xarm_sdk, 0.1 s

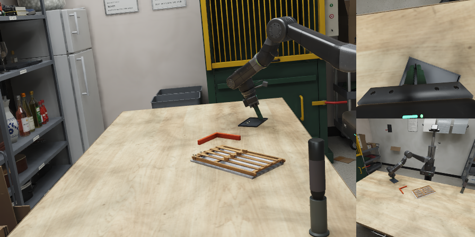R 452 -524 778, -34 1 -94, 3 100 0, 6. Base. Camera 612 1558 1312, 11 -97 -24, -99 -9 -11
arm.set_servo_cartesian([451.8, -524.0, 777.7, 180.0, -19.7, 178.4])
arm.set_gripper_position(47)
base.move(0.0, 0.0, 0.0)

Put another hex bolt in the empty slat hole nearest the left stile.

arm.set_servo_cartesian([451.8, -523.0, 780.4, 179.9, -19.7, 178.4])
arm.set_gripper_position(33)
base.move(0.0, 0.3, 0.0)
